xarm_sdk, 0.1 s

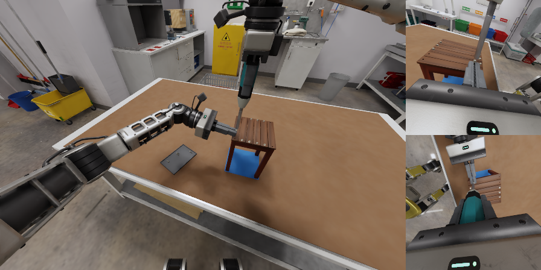R 460 -114 374, 0 0 -100, 96 -27 0, 34. L 464 -104 211, -29 -94 -17, -96 29 0, 2. Base. Head 0 44. Camera 122 0 528, 72 0 -70, 0 -100 0
right.set_servo_cartesian([460.0, -113.7, 373.7, -180.0, 0.2, 74.1])
right.set_gripper_position(263)
left.set_servo_cartesian([464.4, -104.1, 211.4, -179.7, -80.1, -107.4])
left.set_gripper_position(13)
base.move(0.0, 0.0, 0.0)
head.move(-0.1, 44.1)

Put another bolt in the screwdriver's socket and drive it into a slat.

right.set_servo_cartesian([462.1, -112.6, 371.7, -179.6, 0.8, 74.1])
right.set_gripper_position(9)
left.set_servo_cartesian([464.3, -103.9, 208.6, -180.5, -79.7, -106.7])
left.set_gripper_position(0)
